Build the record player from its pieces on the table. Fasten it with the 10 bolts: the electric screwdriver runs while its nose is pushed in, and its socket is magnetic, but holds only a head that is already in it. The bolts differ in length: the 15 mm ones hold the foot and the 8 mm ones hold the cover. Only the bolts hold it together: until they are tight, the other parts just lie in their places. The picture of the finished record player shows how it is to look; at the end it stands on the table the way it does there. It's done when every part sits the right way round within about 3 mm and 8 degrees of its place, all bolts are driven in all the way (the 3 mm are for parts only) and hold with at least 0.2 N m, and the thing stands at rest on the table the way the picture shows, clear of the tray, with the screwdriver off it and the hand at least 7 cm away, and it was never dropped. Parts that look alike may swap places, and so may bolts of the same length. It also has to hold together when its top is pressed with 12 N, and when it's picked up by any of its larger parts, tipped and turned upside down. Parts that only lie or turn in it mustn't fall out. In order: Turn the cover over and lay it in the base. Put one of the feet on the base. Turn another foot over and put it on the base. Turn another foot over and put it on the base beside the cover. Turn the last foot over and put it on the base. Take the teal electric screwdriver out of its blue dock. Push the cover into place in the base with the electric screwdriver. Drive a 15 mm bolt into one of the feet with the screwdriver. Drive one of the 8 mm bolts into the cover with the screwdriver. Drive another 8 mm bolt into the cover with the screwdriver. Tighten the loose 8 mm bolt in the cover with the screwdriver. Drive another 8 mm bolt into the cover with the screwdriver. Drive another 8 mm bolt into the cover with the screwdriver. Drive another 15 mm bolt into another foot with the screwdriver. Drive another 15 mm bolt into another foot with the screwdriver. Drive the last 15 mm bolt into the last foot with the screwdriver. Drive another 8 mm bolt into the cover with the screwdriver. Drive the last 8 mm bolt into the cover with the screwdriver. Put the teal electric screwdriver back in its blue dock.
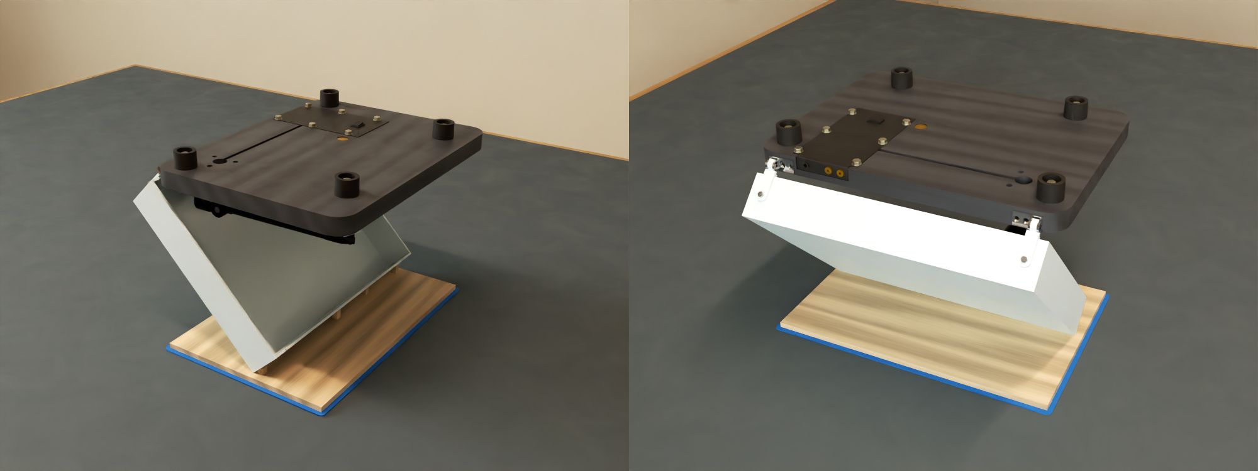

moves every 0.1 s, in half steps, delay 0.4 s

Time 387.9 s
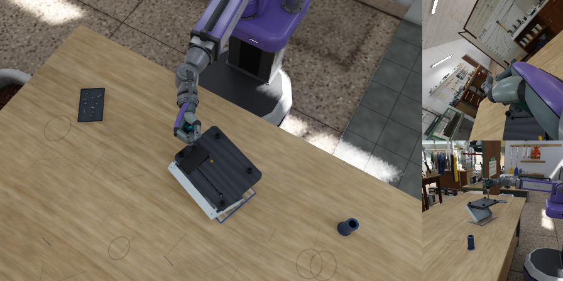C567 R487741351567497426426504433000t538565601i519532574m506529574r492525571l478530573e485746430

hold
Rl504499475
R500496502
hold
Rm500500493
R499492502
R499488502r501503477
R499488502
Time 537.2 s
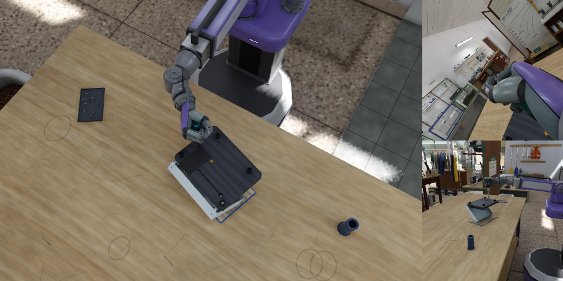C567 R496738354587500450450494413000t536565602i518532574m506529574r492526569l480527571e477745426

hold
R501498504t498502499
hold
R500500502
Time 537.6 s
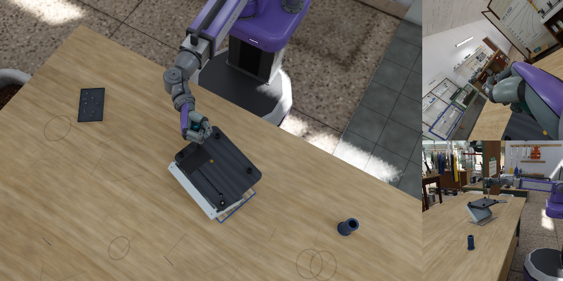C567 R496739354587500450450494413000t536565602i518532574m506529574r492526569l480527571e477746426

R499502502
hold
R499500502
hold
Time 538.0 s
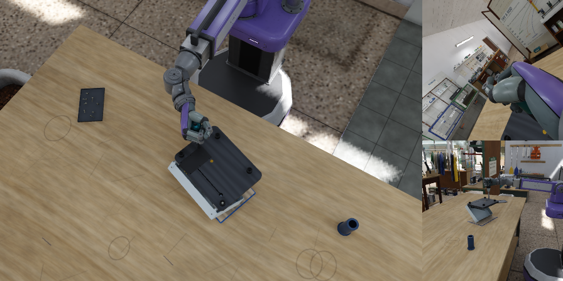C567 R496739354587500450450494413000t536565602i518532574m506529574r492526569l480527571e477746426

hold
hold
hold
hold
Rr499503484
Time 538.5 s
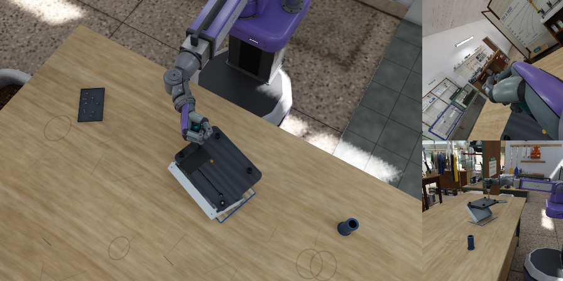C567 R496740354587500450450494413000t536565602i518532574m506529574r492526569l480527571e477747426

hold
hold
hold
hold
hold
hold
Rt498501499
hold
hold
Rt499501500
hold
hold
hold
Rr498503484
hold
hold
hold
Rr499503484
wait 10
Rr499503484
hold
hold
hold
hold
hold
hold
hold
hold
hold
Rr500503484
hold
hold
hold
Rr499503484
hold
hold
hold
hold
hold
